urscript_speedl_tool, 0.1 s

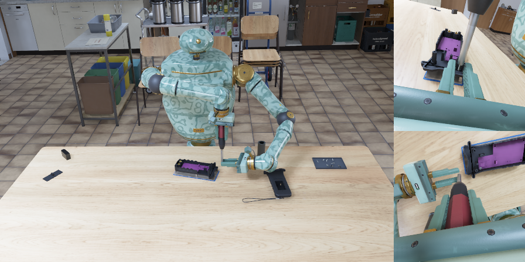R 81 865 1500, 1 100 3, -97 0 26, 30. L 91 1008 1499, -94 16 31, 31 0 95, 15. Base. Camera 1078, -2 48 87, 100 4 0

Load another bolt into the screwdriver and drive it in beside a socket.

speedl(in_tool([0.000, 0.000, 0.000, 0.00, 0.00, 0.00]), a=5) # right
rq_move(255) # right
speedl(in_tool([0.000, 0.000, 0.000, 0.00, 0.00, 0.00]), a=5) # left
rq_move(221) # left
set_base([0.000, 0.000, 0.00])
